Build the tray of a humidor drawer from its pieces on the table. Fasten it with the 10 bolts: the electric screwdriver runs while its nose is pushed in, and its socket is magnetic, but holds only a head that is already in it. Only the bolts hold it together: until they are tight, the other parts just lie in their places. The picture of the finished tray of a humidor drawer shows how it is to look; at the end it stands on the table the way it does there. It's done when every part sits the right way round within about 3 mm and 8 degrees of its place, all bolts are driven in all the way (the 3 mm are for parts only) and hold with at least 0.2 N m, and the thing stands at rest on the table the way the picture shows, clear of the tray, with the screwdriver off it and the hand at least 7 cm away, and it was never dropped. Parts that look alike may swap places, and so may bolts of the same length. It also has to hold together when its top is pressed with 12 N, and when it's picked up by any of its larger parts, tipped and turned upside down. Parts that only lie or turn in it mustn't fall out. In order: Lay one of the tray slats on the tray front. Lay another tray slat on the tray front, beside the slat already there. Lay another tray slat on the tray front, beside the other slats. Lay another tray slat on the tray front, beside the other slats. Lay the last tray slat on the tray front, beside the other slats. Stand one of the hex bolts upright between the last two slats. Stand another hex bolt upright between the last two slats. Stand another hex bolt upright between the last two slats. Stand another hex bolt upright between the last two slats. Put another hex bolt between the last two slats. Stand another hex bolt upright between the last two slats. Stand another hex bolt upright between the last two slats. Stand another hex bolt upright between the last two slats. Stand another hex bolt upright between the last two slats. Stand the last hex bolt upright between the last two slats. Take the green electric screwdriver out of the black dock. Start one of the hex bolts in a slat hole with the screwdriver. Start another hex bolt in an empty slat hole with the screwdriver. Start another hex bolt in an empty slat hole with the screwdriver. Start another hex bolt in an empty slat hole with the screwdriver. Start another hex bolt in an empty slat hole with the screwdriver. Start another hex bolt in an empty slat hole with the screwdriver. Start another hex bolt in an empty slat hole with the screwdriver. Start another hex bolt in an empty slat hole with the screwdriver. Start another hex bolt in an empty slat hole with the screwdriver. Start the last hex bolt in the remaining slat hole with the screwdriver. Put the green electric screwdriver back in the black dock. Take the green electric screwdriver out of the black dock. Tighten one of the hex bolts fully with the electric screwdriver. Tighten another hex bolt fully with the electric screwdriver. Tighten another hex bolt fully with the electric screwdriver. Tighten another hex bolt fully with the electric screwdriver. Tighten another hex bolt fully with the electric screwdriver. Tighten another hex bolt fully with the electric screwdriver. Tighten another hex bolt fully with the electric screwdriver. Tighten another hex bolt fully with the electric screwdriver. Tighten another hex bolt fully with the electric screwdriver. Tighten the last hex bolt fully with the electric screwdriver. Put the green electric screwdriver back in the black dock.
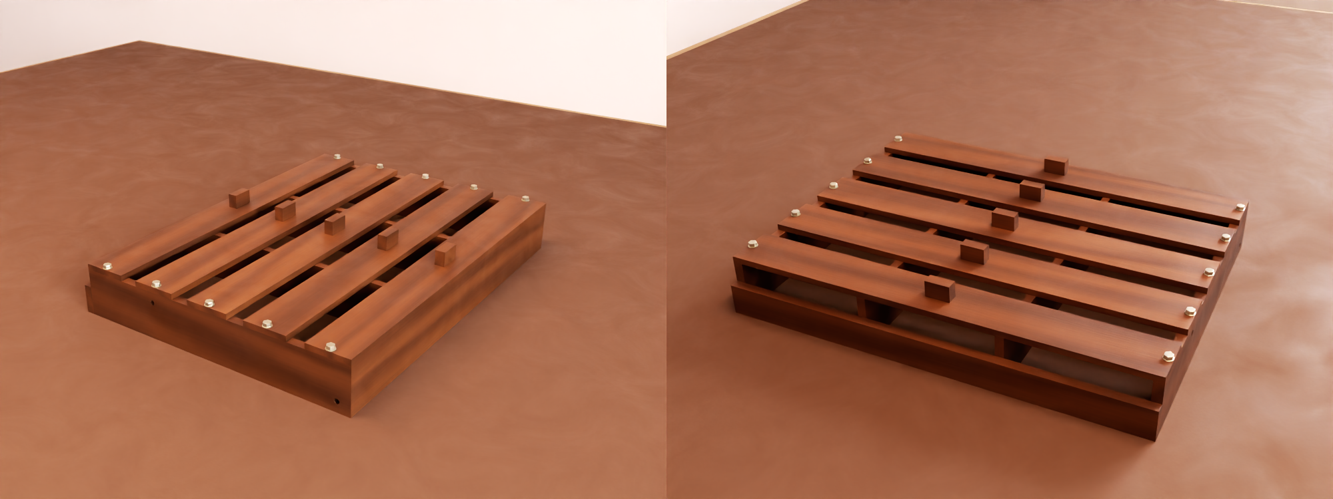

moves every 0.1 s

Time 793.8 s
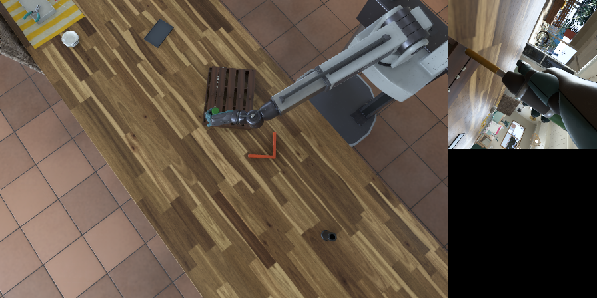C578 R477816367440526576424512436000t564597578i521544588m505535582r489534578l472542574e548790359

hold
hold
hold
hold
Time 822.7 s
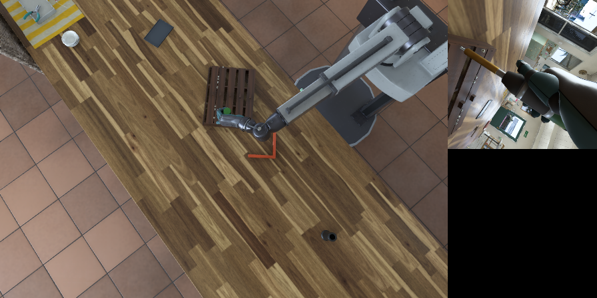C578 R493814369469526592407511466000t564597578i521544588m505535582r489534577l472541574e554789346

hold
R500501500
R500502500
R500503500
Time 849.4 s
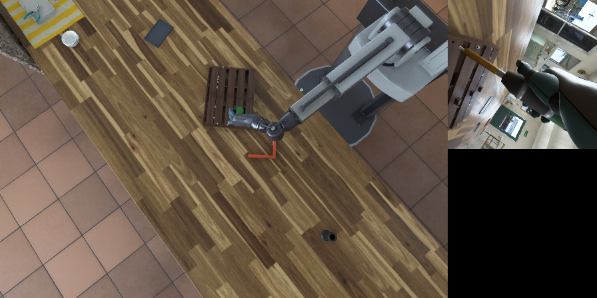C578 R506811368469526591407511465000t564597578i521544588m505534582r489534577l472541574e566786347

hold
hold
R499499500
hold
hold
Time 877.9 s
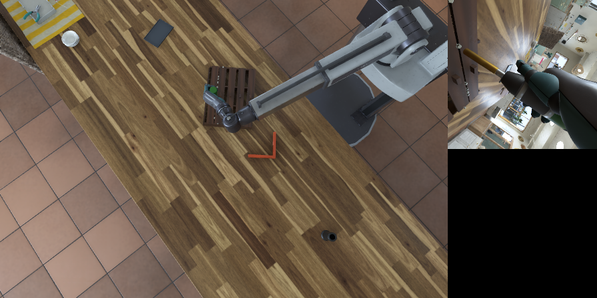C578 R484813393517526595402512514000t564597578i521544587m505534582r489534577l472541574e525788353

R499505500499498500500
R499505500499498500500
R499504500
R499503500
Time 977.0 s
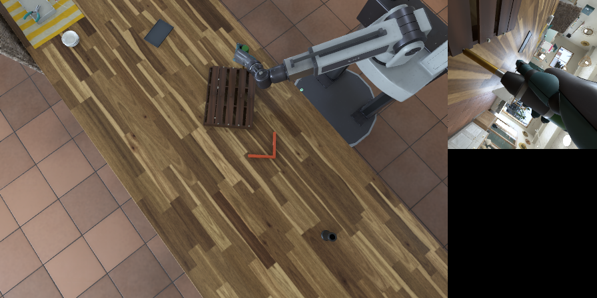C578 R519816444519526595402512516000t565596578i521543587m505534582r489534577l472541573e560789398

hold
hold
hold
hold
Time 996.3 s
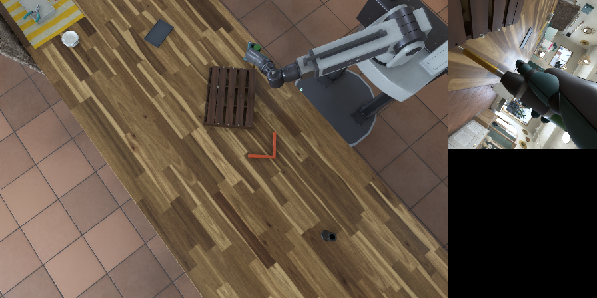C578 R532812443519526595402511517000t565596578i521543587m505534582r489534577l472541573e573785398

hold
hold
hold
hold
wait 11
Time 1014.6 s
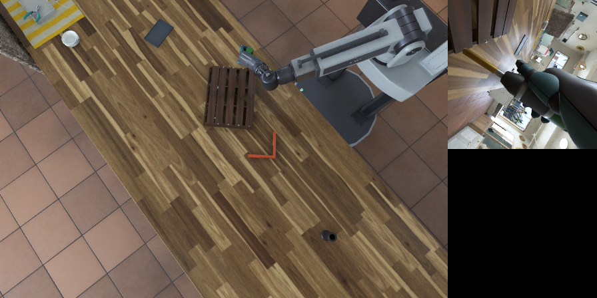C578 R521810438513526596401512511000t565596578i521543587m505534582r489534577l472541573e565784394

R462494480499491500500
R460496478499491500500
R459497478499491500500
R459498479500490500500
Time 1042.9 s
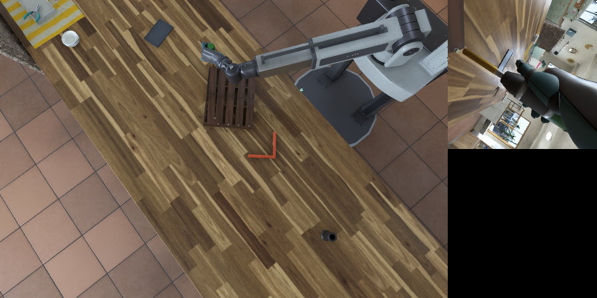C578 R479811443501526597401512498000t565596578i521543587m505534582r489534577l472541573e530786400

R501492465499494500500
R501492457500492500500
R500492452500491500500
R499493450499491500500
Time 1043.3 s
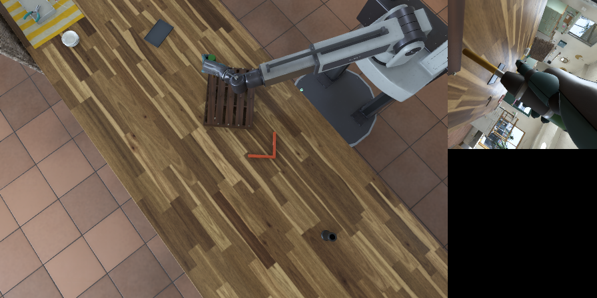C578 R479808426490526596402511486000t565596578i521543587m505534582r489534577l472541573e534783389

R499495450499491500500
R498497451499491500500
R498499453499491500500
R499501451500491500500
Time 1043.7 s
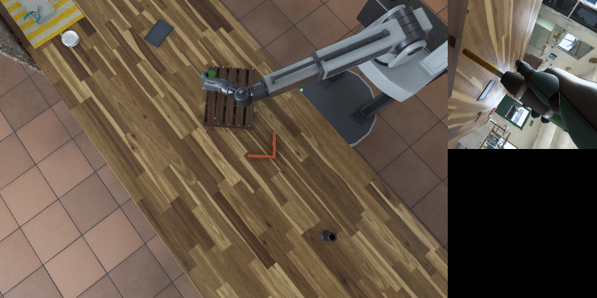C578 R478807405477526594404511474000t565596578i521543587m505534582r489534577l472541573e538782375

R500503450500491500500
R499504451499491500500
R499505454499491500500
R499506463499493499500
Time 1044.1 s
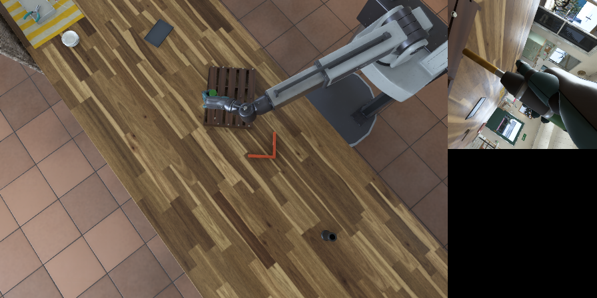C578 R477808384465526590408511461000t565596578i521543587m505534582r489534577l472541573e541784361

R499508474499495499500
R499511487499497500500
R500511496
hold
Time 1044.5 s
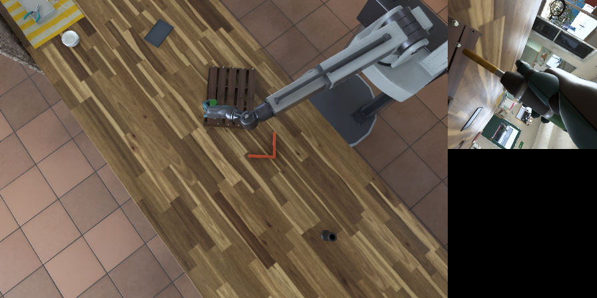C578 R477813377461526588410511457000t565596578i521543587m505534582r489534577l472541573e542788357

hold
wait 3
R500500500500500499500
hold
hold
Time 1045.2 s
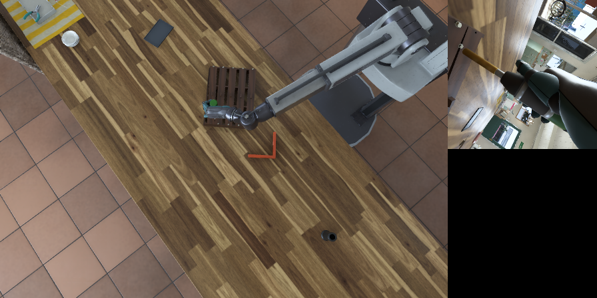C578 R477813377461526588411511457000t565596578i521543587m505534582r489534577l472541573e542788357

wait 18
R499497500499498500500
R498494499499496500500
R498493498500493500500
R497494497500489500500
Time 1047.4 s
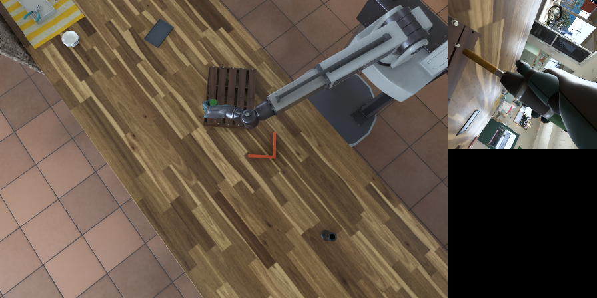C578 R476811376456526586413511452000t565596578i521543587m505534582r489534577l472541573e543787358

R495495497499485500500
R494495497499483499500
R495497496500484499500
R496499497500486500500
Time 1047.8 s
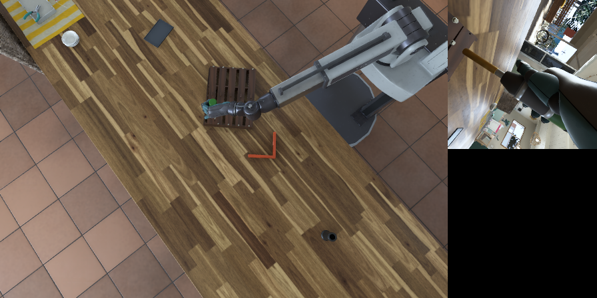C578 R474810374438526574426512434000t565596578i521543587m505534582r489534577l472541573e546785366

R497504498499490500500
R498509499
R499508499
R500504500
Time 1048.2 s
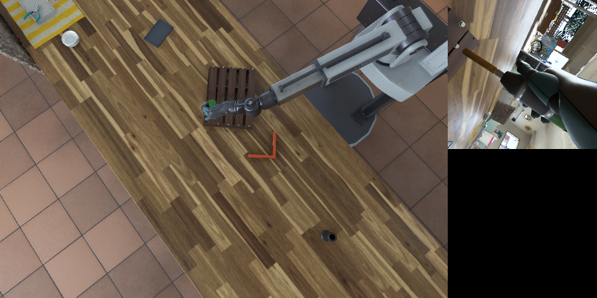C578 R473812373432526568432511428000t565596578i521543587m505534582r489534577l472541573e547787369

hold
hold
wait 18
R500502500
R500505500
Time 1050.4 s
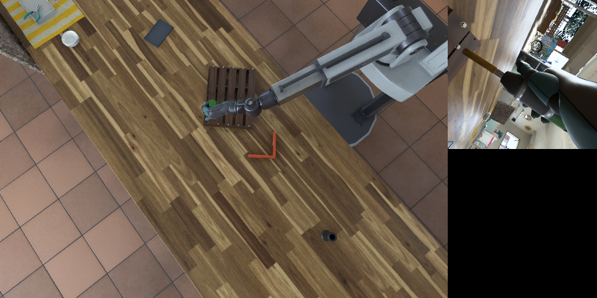C578 R473813373432526568432511428000t565596578i521543587m505534582r489534577l472541573e547788370

R500505500
R499504500
R499503500
R499502500
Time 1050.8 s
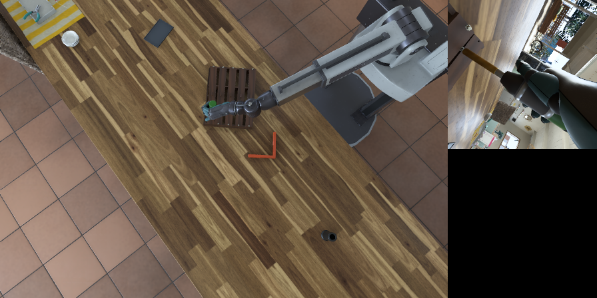C578 R473815374432526568432511428000t565596578i521543587m505534582r489534577l472541573e547789370

R500502500
R500502500
hold
hold
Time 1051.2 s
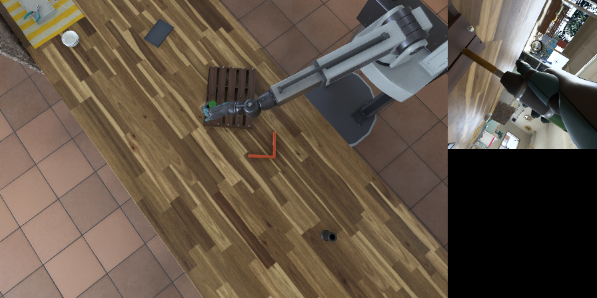C578 R473816374432526568432511428000t565596578i521543587m505534582r489534577l472541573e547790370

R500500500
hold
hold
hold
hold
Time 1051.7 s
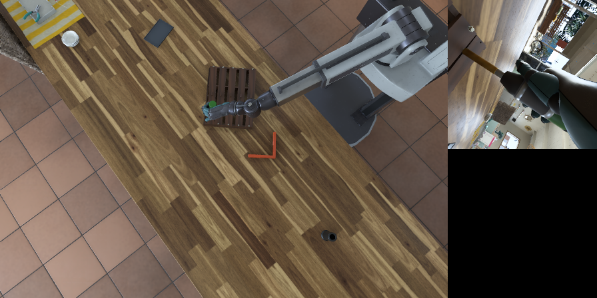C578 R473816374432526568432511428000t565596578i521543587m505534582r489534577l472541573e547790370

hold
hold
hold
R499500500
hold
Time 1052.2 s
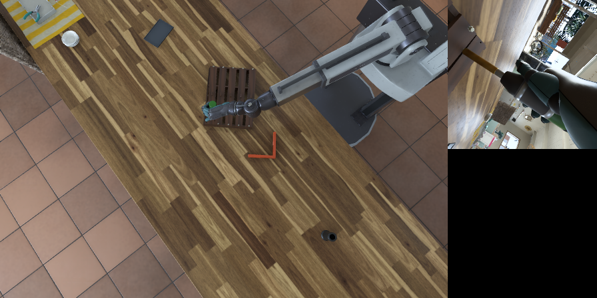C578 R472816374432526568432511428000t565596578i521543587m505534582r489534577l472541573e547790370

R500500500
R501498499
R501495499
R501492500
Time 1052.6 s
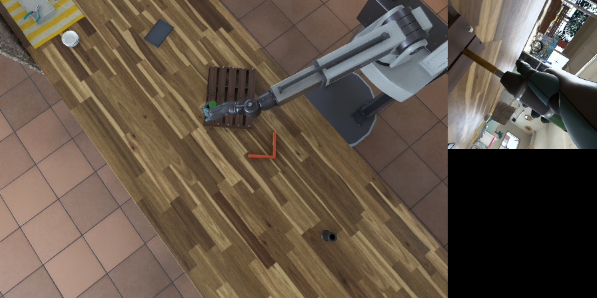C578 R473815373432526568432511428000t565596578i521543587m505534582r489534577l472541573e547790369

R501491500
R501492500
hold
hold
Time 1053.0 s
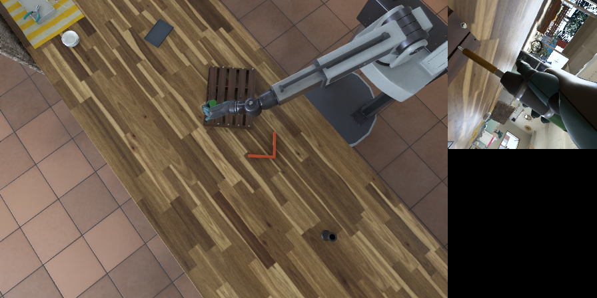C578 R473813373432526568432511428000t565596578i521543587m505534582r489534577l472541573e547787369

hold
hold
hold
hold
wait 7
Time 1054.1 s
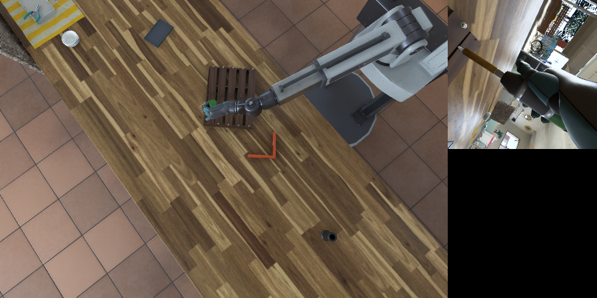C578 R473813373432526568432511428000t565596578i521543587m505534582r489534577l472541573e547787369

hold
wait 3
R498498499
R496494497500499500500
R494492493500498500500
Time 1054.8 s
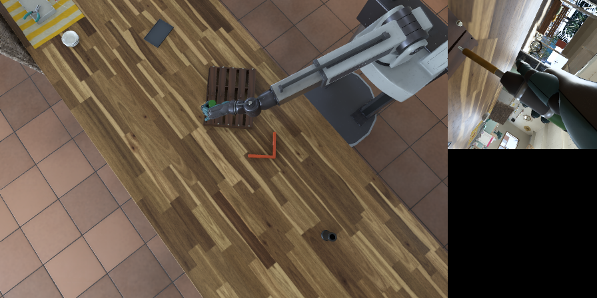C578 R472811373431526568432511427000t565596578i521543587m505534582r489534577l472541573e547787369

R491492488500497499500
R488495485500496499500
R488499486500496500500
R492504490499497500500
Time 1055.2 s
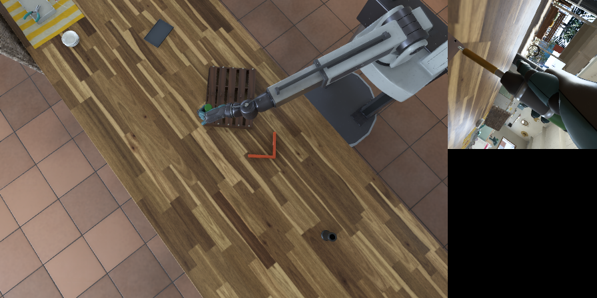C578 R467810367428526564436511424000t565596578i521543587m505534582r489534577l472541573e543785366

R496507495
R499506499
hold
hold
hold
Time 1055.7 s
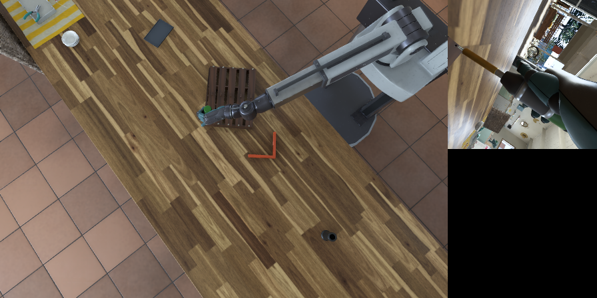C578 R467812366427526564437511423000t565596578i521543587m505534582r489534577l472541573e542787366

hold
hold
hold
hold
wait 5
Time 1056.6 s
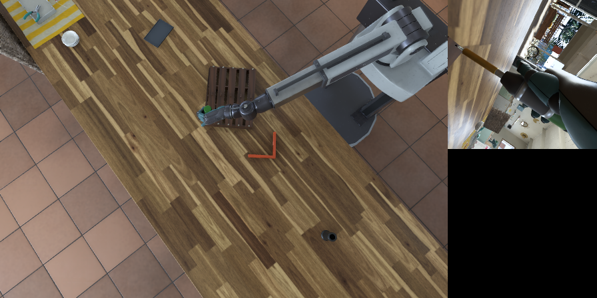C578 R467812366427526564437511423000t565596578i521543587m505534582r489534577l472541573e542787366

hold
hold
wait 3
R500501500
R500502500
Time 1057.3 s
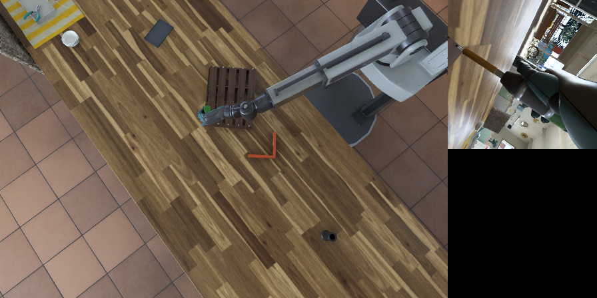C578 R467813366427526564437511423000t565596578i521543587m505534582r489534577l472541573e542787366

R500503500
hold
R500502500
hold
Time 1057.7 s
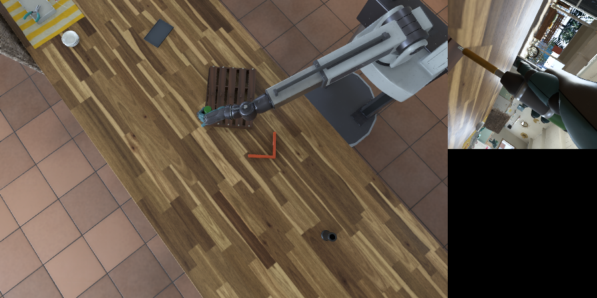C578 R467814366427526564437511423000t565596578i521543587m505534582r489534577l472541573e542788366

hold
R500500500
hold
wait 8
R498500500
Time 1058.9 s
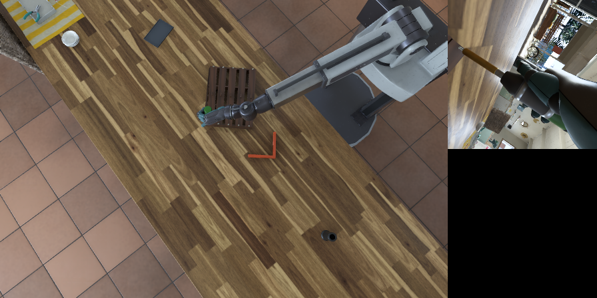C578 R467814366427526564437511423000t565596578i521543587m505534582r489534577l472541573e542789366

R496500500
R495500500
R495500500
R495499501
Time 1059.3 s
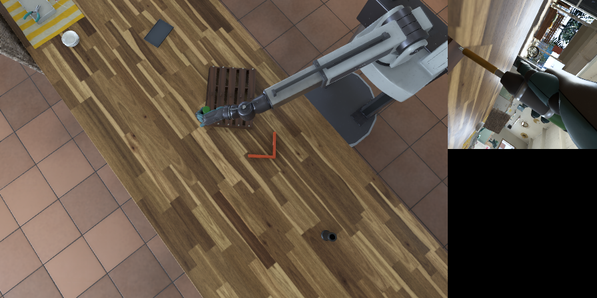C578 R465814366427526564437511423000t565596578i521543587m505534582r489534577l472541573e540789366

R496499501
R498499500
hold
hold
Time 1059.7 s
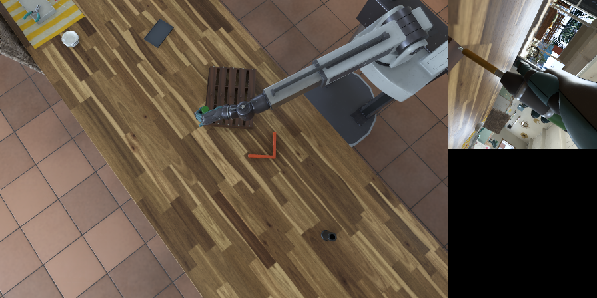C578 R464814366427526564437511423000t565596578i521543587m505534582r489534577l472541573e539789366

hold
hold
hold
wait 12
R499499500
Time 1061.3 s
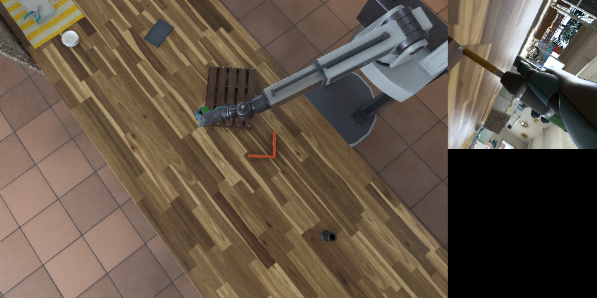C578 R464814366427526564437511423000t565596578i521543587m505534582r489534577l472541573e539789366

R498499500
R498501500
R499502500
R500503500
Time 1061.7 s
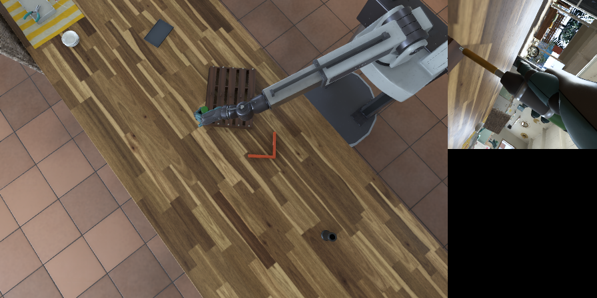C578 R464814366427526564437511423000t565596578i521543587m505534582r489534577l472541573e539789366

R500502500
hold
hold
hold
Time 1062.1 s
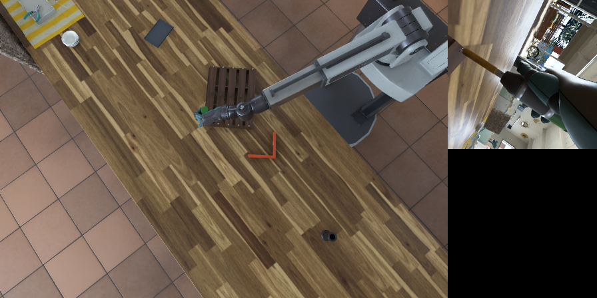C578 R464815366427526564437511423000t565596578i521543587m505534582r489534577l472541573e539790366

hold
hold
hold
hold
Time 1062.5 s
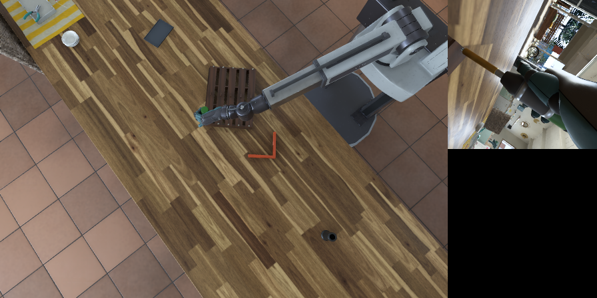C578 R464815366427526564437511423000t565596578i521543587m505534582r489534577l472541573e539790366

hold
R500500500
R500501500
R500503501
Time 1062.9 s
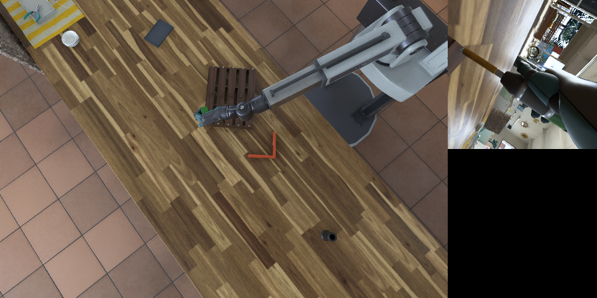C578 R464815366427526564437511423000t565596578i521543587m505534582r489534577l472541573e539790366

R499505501
R499506500
R499504500
R499503501501500500500
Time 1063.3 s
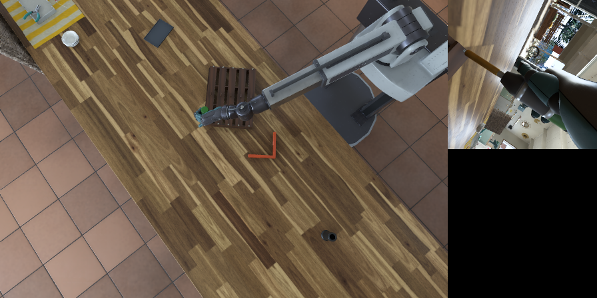C578 R464816366428527564437511423000t565597578i521543587m505534582r489534577l472541573e538790366

hold
R498503500
R498503499
R499503499
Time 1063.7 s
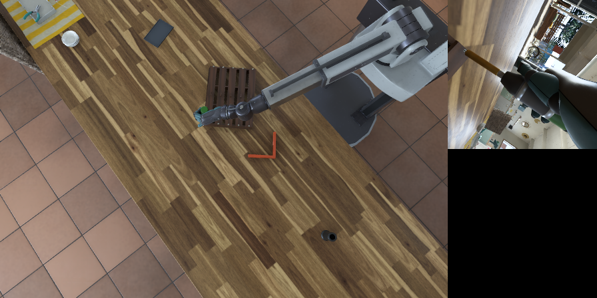C578 R463816367428527564437511423000t564597578i521543587m505534582r489534577l472541573e538790366

R501503499
hold
R500503500
hold
